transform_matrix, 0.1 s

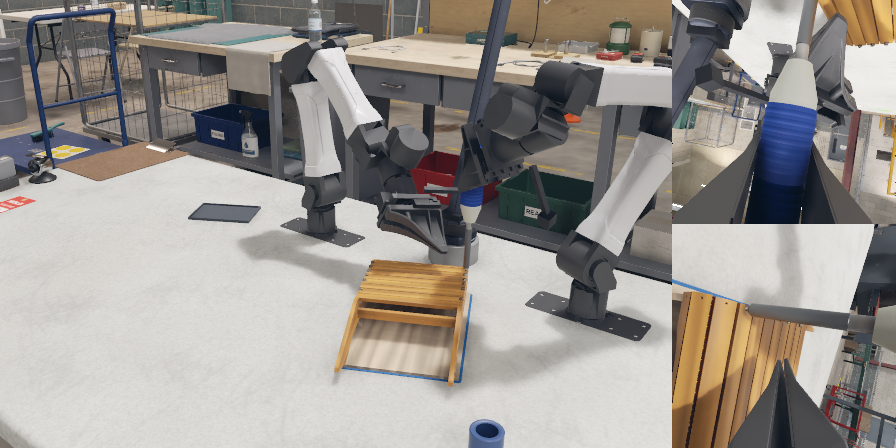R 174 78 107, 53 68 -51, 17 50 85, 3. L 151 114 223, -19 -86 -47, 98 -22 1, 37. Camera 1151 657 618, -71 -59 -38, -64 77 -2
right matrix: -0.833 0.172 0.526 0.174 0.534 0.498 0.683 0.078 -0.145 0.850 -0.507 0.107; gripper: 0.003
left matrix: 0.110 0.976 -0.186 0.151 0.457 -0.216 -0.863 0.114 -0.882 0.010 -0.470 0.223; gripper: 0.037

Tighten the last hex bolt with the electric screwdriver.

right matrix: -0.833 0.172 0.527 0.174 0.534 0.498 0.683 0.078 -0.145 0.850 -0.507 0.107
left matrix: 0.109 0.977 -0.185 0.151 0.458 -0.215 -0.863 0.114 -0.882 0.009 -0.470 0.223; gripper: 0.027
